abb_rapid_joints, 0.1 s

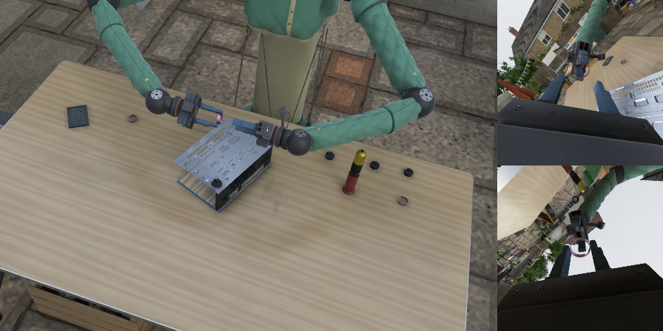R joints 77 47 -91 98 0 39 105, 798 -35 299, -1 100 -2, -87 0 49, 36. L joints 60 45 -68 98 -24 42 34, 802 40 301, 0 -100 0, -50 0 -86, 56. Torso joints 696. Base. Camera 1972 364 1554, -62 -15 -77, -31 95 7
T_ROB_R: MoveAbsJ [77.3,46.5,-91.3,97.9,-0.5,39.0,105.5], vmax, fine, tool0;
T_ROB_R: g_MoveTo 36.4;
T_ROB_L: MoveAbsJ [60.5,44.6,-67.9,97.5,-24.1,41.9,34.4], vmax, fine, tool0;
T_ROB_L: g_MoveTo 56.1;
Set_torso [696.3];
Set_base [0.0,0.0,0.0];

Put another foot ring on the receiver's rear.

T_ROB_R: MoveAbsJ [76.8,44.9,-90.6,97.8,0.2,37.3,105.4], vmax, fine, tool0;
T_ROB_R: g_MoveTo 32.5;
T_ROB_L: MoveAbsJ [60.5,44.6,-67.9,97.6,-24.1,41.8,34.4], vmax, fine, tool0;
